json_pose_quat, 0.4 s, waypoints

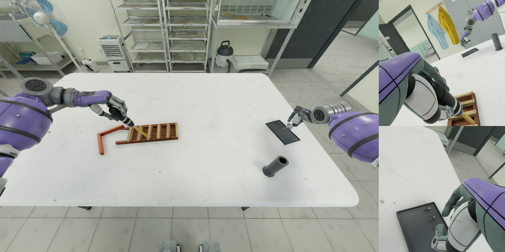R 584 -502 820, 8 10 -99, 85 -53 2, 7, tips 18 31 106, 18 64 108, 6 43 74, -10 40 66. L 518 273 952, 3 -46 -89, -36 82 -44, 22, tips 15 -24 124, 24 -62 125, 6 -61 126, -10 -43 56. Base. Head 0 50. Camera 164 0 1307, 64 0 -77, 0 -100 0
{"right": {"position": [0.584, -0.502, 0.820], "rotation": [0.024, -0.872, -0.484, -0.059], "gripper": 0.007, "thumb": [0.018, 0.031, 0.106], "index": [0.018, 0.064, 0.108], "middle": [0.006, 0.043, 0.074], "ring": [-0.010, 0.040, 0.066]}, "left": {"position": [0.518, 0.273, 0.952], "rotation": [0.030, 0.179, -0.955, 0.237], "gripper": 0.022, "thumb": [0.015, -0.024, 0.124], "index": [0.024, -0.062, 0.125], "middle": [0.006, -0.061, 0.126], "ring": [-0.010, -0.043, 0.056]}, "base": [0.000, 0.000, 0.000], "head": [0.000, 0.873]}

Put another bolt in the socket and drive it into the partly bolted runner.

{"right": {"position": [0.589, -0.530, 0.783], "rotation": [-0.016, -0.880, -0.474, -0.011], "middle": [0.006, 0.043, 0.075], "ring": [-0.010, 0.040, 0.065]}, "left": {"position": [0.518, 0.273, 0.953], "rotation": [0.030, 0.179, -0.954, 0.237], "gripper": 0.007, "thumb": [0.017, -0.047, 0.118], "index": [0.022, -0.053, 0.122], "middle": [0.006, -0.050, 0.122]}}
